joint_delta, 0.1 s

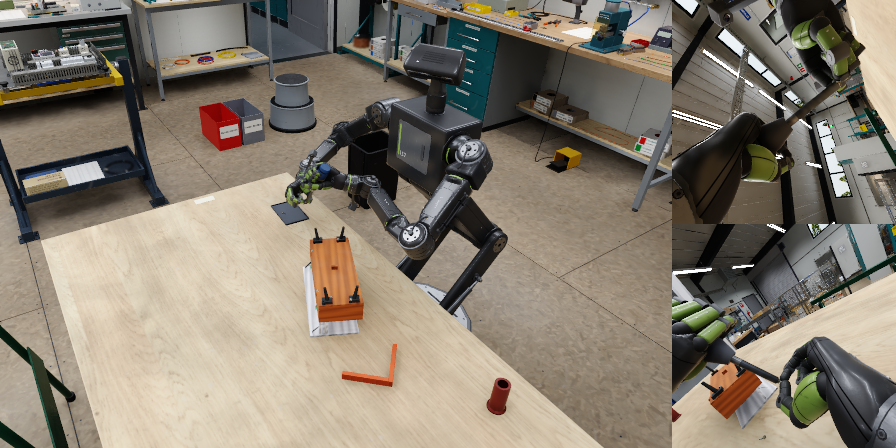R joints -1 56 -21 113 136 -18 -15, 431 -158 127, 9 96 -25, 98 -4 18, 0, tips 15 40 106, 19 50 108, 7 45 63, -10 43 56, -22 42 51. L joints 55 15 -89 117 -44 -66 9, 463 -105 243, 100 6 5, -4 95 -29, 0, tips 16 -43 124, 17 -53 123, 6 -42 78, -10 -38 75, -23 -36 72. Torso joints 367. Base. Camera 1193 1204 1103, -45 -69 -56, -84 54 2

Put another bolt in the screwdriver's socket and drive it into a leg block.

R507517488517498519519500t504511494i503488491m500500501r499500501l500500500 L497497499497496498501500t503486495i502512495m500499496r500498491l502498488 B500500500
